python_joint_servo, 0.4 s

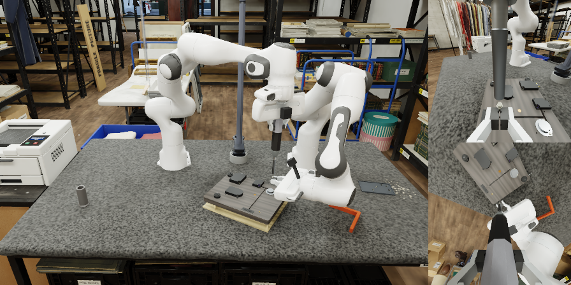R joints 12 22 43 80 -16 82 29, 527 106 434, 2 1 -100, -42 91 0, 33. L joints -17 35 25 112 58 91 38, 532 114 207, -50 -86 -9, -87 50 0, 2. Camera 1585 -92 879, -90 -3 -44, -3 100 0
right.servo_j([0.205, 0.393, 0.744, 1.390, -0.281, 1.438, 0.503])
right.gripper.move(0.033)
left.servo_j([-0.294, 0.603, 0.435, 1.959, 1.012, 1.586, 0.659])
left.gripper.move(0.002)

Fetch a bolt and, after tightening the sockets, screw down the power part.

right.servo_j([0.201, 0.390, 0.742, 1.415, -0.279, 1.416, 0.504])
right.gripper.move(0.022)
left.gripper.move(0.003)
